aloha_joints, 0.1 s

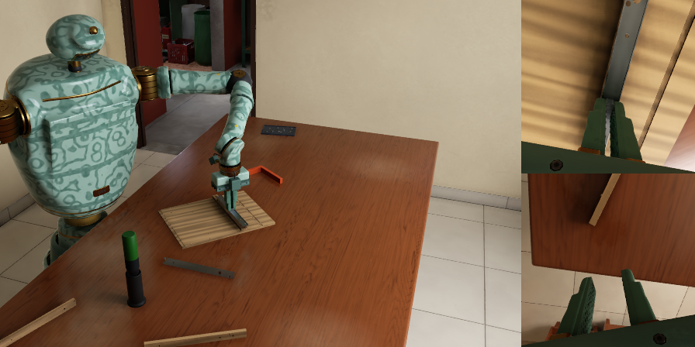R joints 88 58 -80 51 117 -101 -113, 557 -562 94, 1 0 -100, 69 72 0, 30. L joints 103 55 -115 110 105 -80 61, 464 276 44, 0 0 -100, 33 95 0, 7. Torso joints 255. Base. Camera 1594 -774 937, -62 65 -45, 72 69 1
[1.794, 0.951, -2.005, 1.917, 1.831, -1.396, 1.057, 0.06, 1.530, 1.020, -1.399, 0.885, 2.034, -1.758, -1.971, 0.27, 0.255, 0.000, 0.000, 0.000]

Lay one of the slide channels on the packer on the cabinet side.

[1.782, 0.944, -2.005, 1.907, 1.820, -1.387, 1.055, 0.00, 1.530, 1.020, -1.398, 0.884, 2.034, -1.758, -1.971, 0.27, 0.255, 0.000, 0.000, 0.000]
